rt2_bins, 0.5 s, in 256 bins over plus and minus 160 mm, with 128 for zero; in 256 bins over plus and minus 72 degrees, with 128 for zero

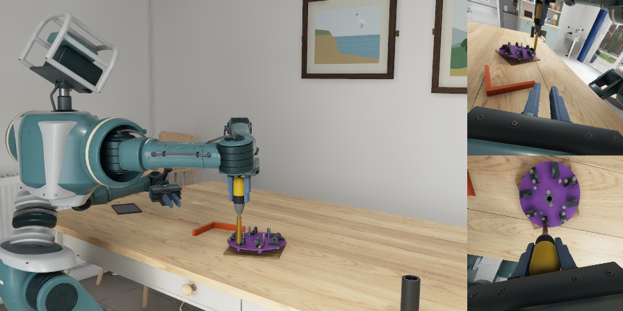R 410 -313 179, 1 1 -100, 41 -91 0, 36. L 472 54 91, -34 -92 -22, -94 34 0, 18. Base. Camera -783 -1405 543, 72 68 -14, 68 -73 0

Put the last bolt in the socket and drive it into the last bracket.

0 128 128 128 128 128 128 255 128 128 128 128 128 128 214 128 128 128
